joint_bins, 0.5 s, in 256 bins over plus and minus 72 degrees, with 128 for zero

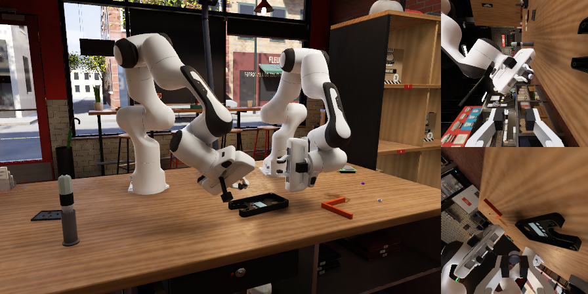R joints -22 23 39 132 72 40 -9, 539 -114 139, -1 80 -59, -63 -47 -62, 12. L joints 9 26 5 131 101 82 -68, 521 47 182, 0 -100 0, 0 0 -100, 26. Camera 1410 -542 451, -91 36 -18, 37 93 0

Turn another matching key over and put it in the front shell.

117 140 134 127 150 157 160 27 129 129 129 127 130 126 128 84
